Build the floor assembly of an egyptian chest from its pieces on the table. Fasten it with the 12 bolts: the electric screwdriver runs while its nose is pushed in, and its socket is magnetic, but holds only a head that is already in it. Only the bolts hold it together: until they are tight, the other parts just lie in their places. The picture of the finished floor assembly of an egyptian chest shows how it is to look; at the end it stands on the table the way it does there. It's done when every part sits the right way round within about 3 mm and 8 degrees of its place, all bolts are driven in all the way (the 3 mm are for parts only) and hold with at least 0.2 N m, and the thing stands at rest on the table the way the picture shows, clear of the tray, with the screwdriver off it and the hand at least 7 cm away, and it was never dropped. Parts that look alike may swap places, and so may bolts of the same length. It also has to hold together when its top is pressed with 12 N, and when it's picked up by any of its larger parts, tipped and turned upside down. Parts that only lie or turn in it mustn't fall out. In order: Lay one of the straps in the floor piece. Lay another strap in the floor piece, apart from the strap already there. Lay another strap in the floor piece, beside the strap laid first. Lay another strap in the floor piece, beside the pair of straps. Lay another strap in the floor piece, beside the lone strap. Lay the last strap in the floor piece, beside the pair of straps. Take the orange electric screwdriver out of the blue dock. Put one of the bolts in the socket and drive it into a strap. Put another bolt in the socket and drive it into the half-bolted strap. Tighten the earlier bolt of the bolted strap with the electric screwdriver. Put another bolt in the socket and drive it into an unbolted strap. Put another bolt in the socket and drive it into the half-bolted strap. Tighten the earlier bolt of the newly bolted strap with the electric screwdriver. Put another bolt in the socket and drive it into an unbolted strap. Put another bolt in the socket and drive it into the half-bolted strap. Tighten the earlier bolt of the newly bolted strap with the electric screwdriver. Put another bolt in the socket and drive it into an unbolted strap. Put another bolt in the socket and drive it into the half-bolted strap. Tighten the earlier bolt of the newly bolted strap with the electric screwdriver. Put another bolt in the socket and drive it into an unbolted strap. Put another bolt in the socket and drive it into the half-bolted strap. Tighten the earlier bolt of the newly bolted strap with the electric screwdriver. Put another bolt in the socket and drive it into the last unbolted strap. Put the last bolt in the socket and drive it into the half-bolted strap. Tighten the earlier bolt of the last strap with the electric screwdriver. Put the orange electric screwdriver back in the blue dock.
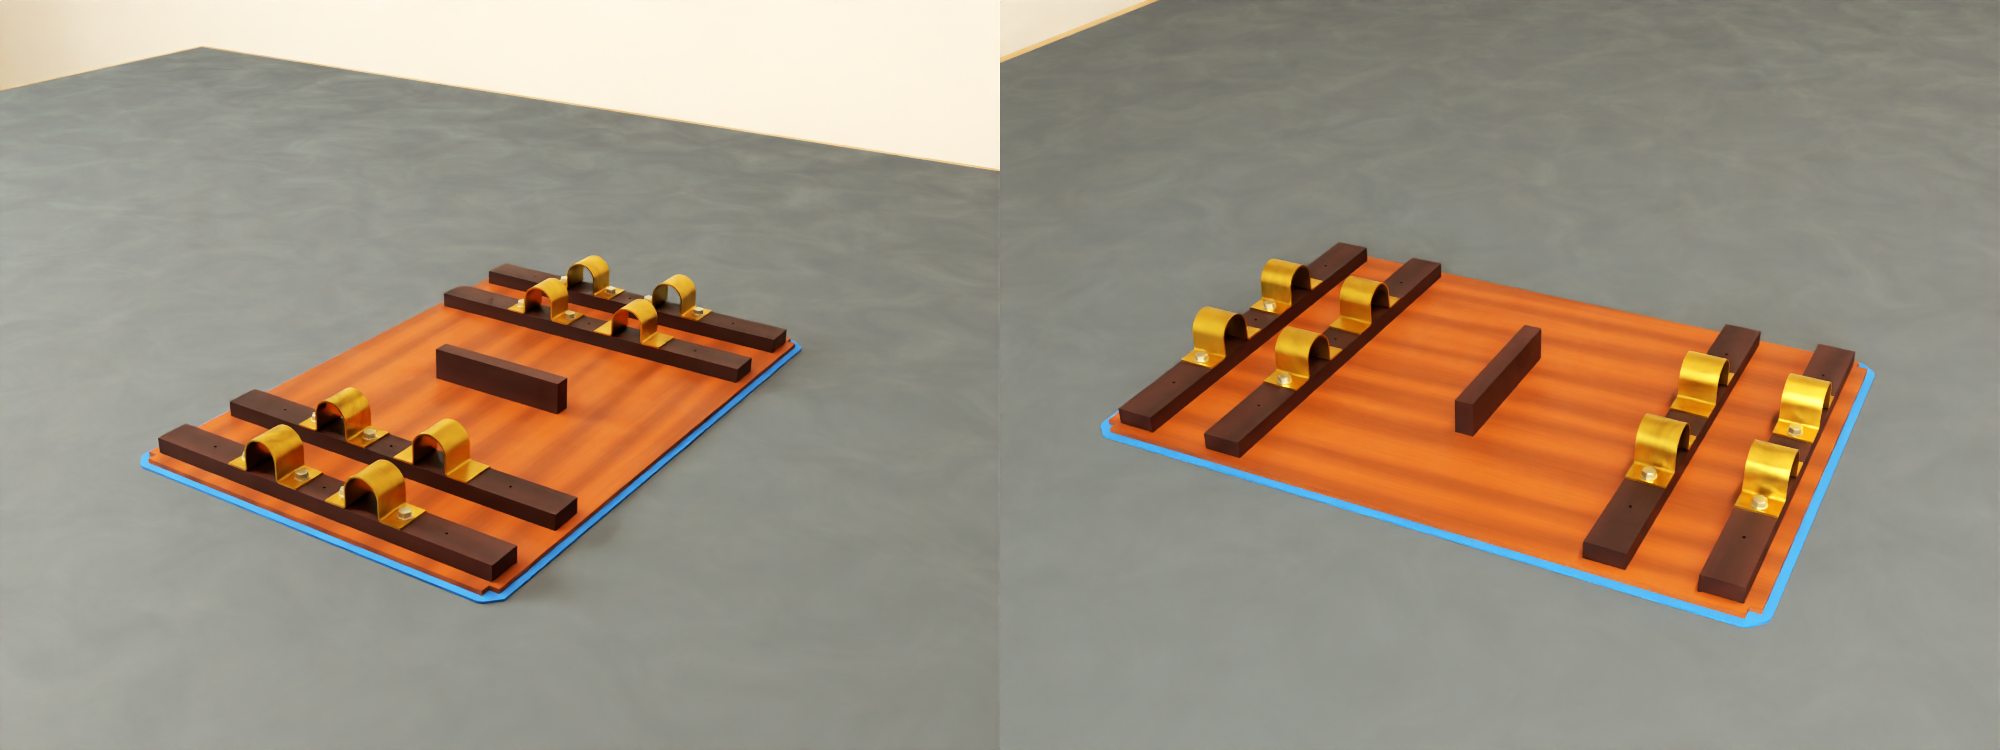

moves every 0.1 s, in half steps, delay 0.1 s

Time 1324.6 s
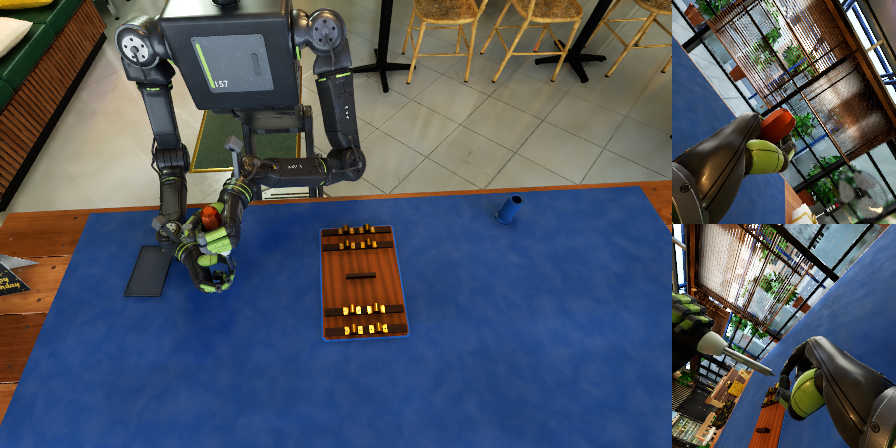C557 R439675328600494495495501400000t518541606i519552608m506545564r490543557l478542551e373685428 L429627321423487437436507577000t535436602i520463568m506464568r491468563l478469561e503673408

Lr498488491
hold
hold
Li502490491l501490486
hold
hold
Lm500489492
Ll500490486
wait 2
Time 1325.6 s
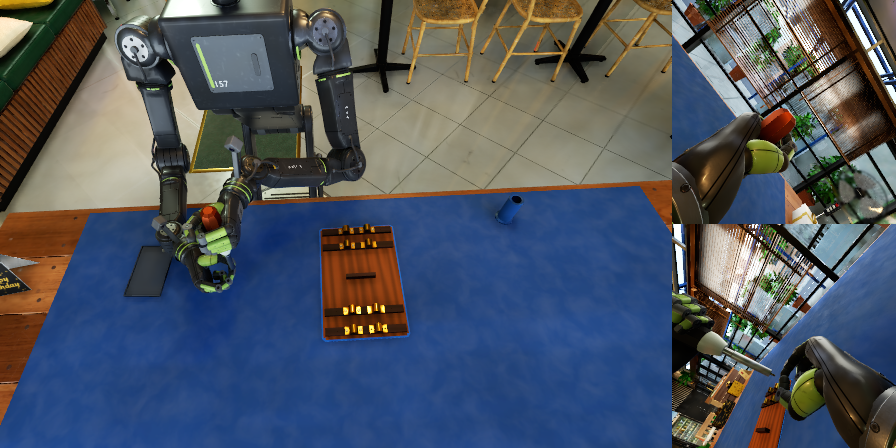C557 R439675328600494495495501400000t518541606i519552608m506545564r490543557l478542551e373685428 L429627321423487437436507577000t535436602i520462568m506464568r491468564l479469561e503673408

Lm499490492
R499498501t501503499i501496498r500500501l500500501 L504494502
R494500503t500500499i500500499m500500502r500498504l500500502e487498495 L510490499
R489500503t500496500i499506500m500499508r500496505l501499504 L526488492r499489490
R482498504500498503500t500494500i499508500m500499506r500499505l501498506e470494495 L547490486500500497500l499490486
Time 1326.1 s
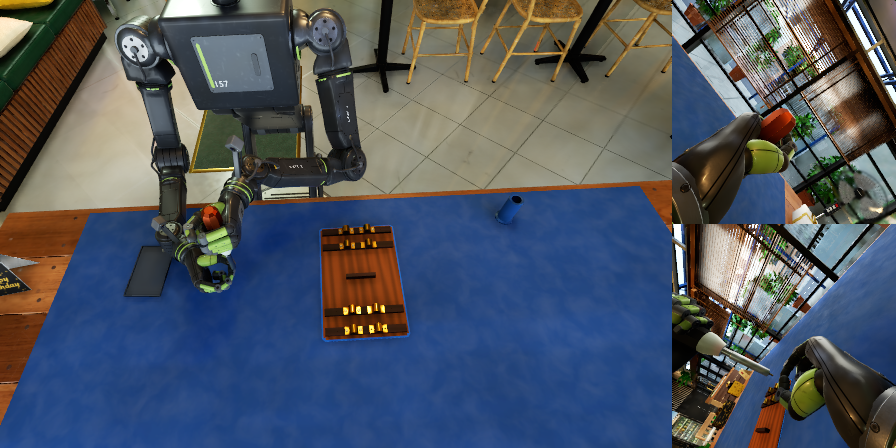C557 R438676328600494495495501400000t518540606i519552608m506544565r490541559l478542553e371684428 L430626321423487437436507576000t535436602i520462568m505464568r491468564l479469561e505672408

R479496504500496508500t500495501m500500503r500500503 L571496479e561482500
R479494501498496516500m500500502r500500502l500498503 L590504473502498496500i501490491
R482494501498494524500m500500502r500500502l500500502 L598510470e578478512
R484492501498490530500m500500502r500500502l500500501 L601514470502500496500m500490491e569484520
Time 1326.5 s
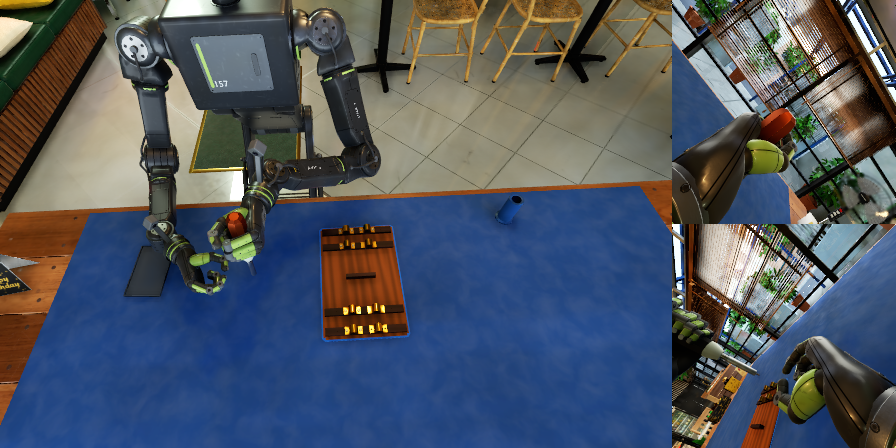C557 R434675329600500497497500400001t518535606i518559608m506544570r490540563l479539558e365682427 L444626316424488437436508576000t535436602i520462568m505464568r491468563l478469561e515670409

R484490501499488531500m500500502r500500502e439464465 L598516470502500496500
R484492501499490534500m500500502 L594520471503498494500
R484492498499490534500r500500501 L596522470
R487492501499490531500 L596524470502498496500e533494523
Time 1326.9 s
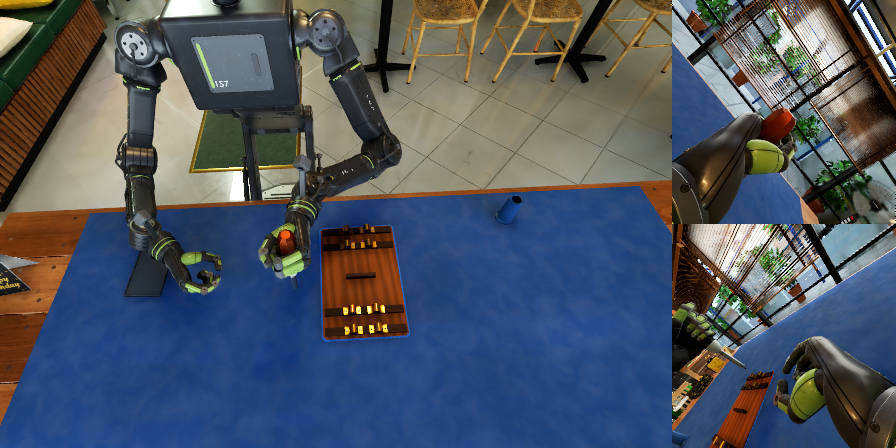C557 R430675329596526505505500400002t518535606i518560608m507543573r490540566l478539559e350674418 L467631308424490436435509576000t535436602i520463568m505464568r491468563l478469561e531666415

R490492501499492525500 L594528471502498496500
R493494501500496517500 L593532473502498496500
R496496501498498510500 L590534473502498496500
R497496503498498504500 L590536473502498496500
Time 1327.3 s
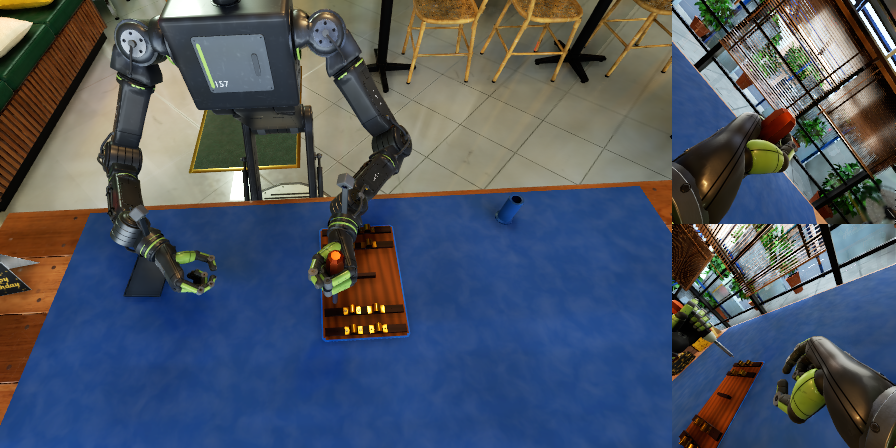C557 R428675328591542509509501400002t518535606i518560608m507543574r490540566l479539559e346670415 L488638301424492435435510575000t535436602i520463568m505464568r491468563l478469561e537664418

L587538472r499488491
R499498501 L580538477502500496500
R499498501500500500500 L563538482
L541538488
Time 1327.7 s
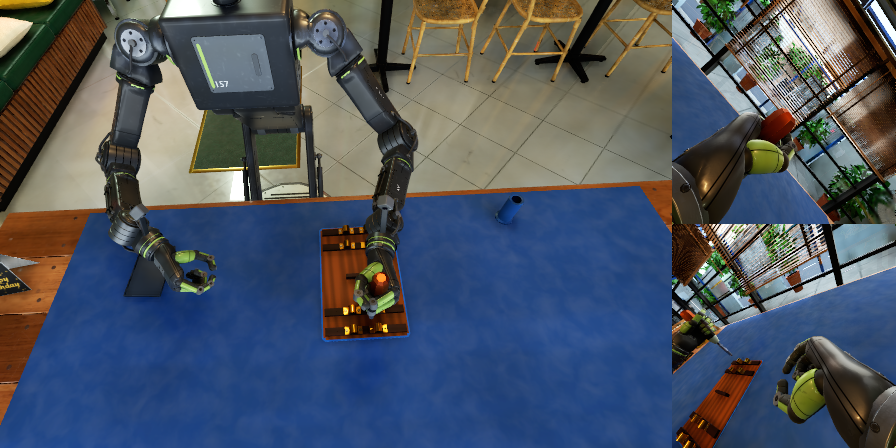C557 R428675329590543509510501401002t518535606i518560608m507543574r490540566l479539559e346669415 L504646296424494435435511575000t535436602i520463568m505464568r491468563l478469561e539663419

L520532495503498497500
L506518500
L499506501i500490490
L497502503
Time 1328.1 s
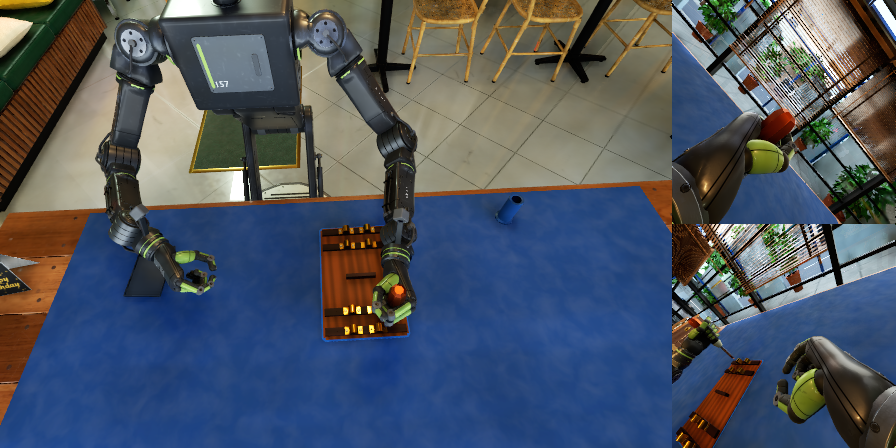C557 R428675328590543510510501401002t518535606i518560608m507543574r490540566l479539559e346669414 L511654294425495435435511575000t535436602i520463568m505464568r491468563l478469561e538663418

hold
L499498501
hold
Li501490491
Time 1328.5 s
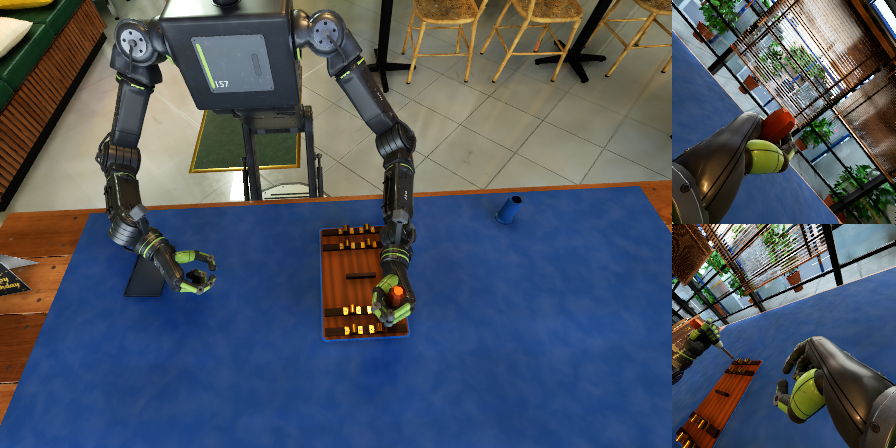C557 R428675329590543510510501401002t518535606i518560608m507543574r490540566l479539559e346669415 L511655294425495434434511575000t535436602i519463568m505464568r491468563l478469561e537664418

Lm500489492
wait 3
Li502490490l500490485
Lr498489490
hold
hold
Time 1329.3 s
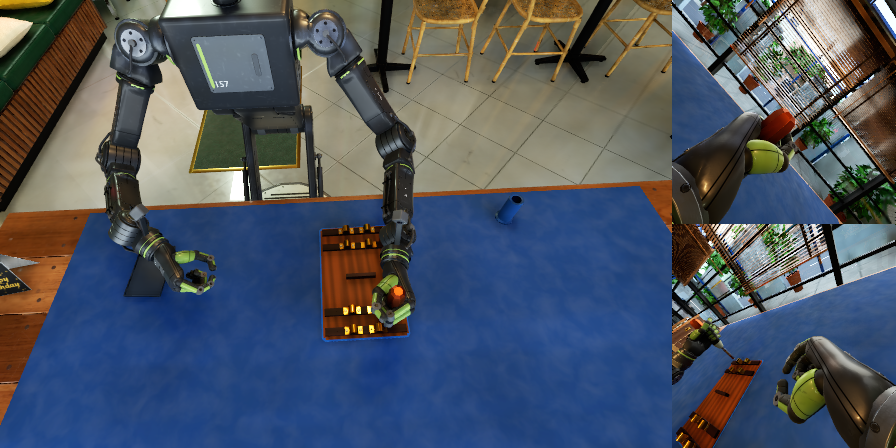C557 R428675328590543510510501401002t518535606i518560608m507543574r490540566l479539559e346669415 L511655294425495434434511575000t535436602i520463568m506464568r491468563l478469561e537664418

Li501490491
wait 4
Lr499488491
Ll500490486
hold
hold
Lm500490491
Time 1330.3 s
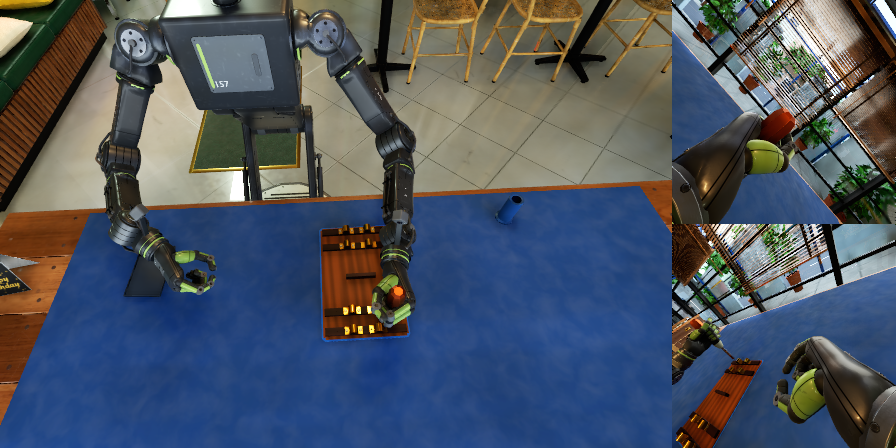C557 R428675328590543510510501401002t518535606i518560608m507543574r490540566l479539559e346669415 L511655294425495434434511575000t535436602i520463568m506464568r491468563l478469561e537664418

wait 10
Lm500489492
hold
hold
hold
hold
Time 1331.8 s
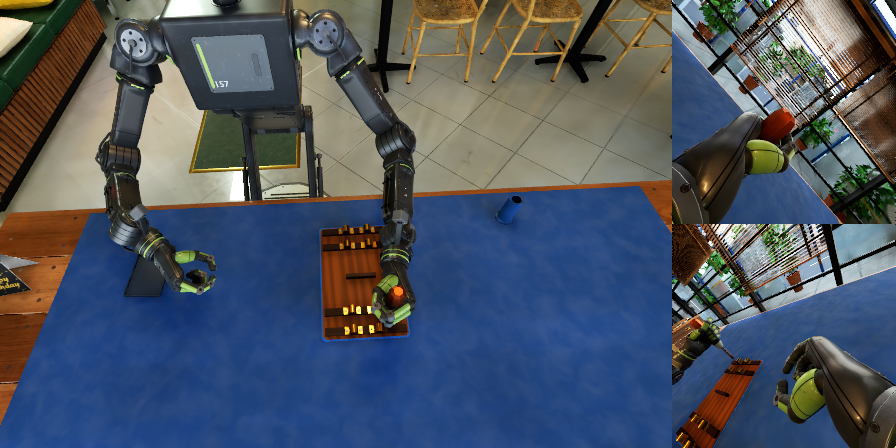C557 R428675328590543510510501401002t518535606i518560608m507543574r490540566l479539559e346669415 L511655294425495434434511575000t535436602i520463568m506464568r491468563l478469561e537664418

hold
hold
hold
Lm499490492
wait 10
Lm500490492
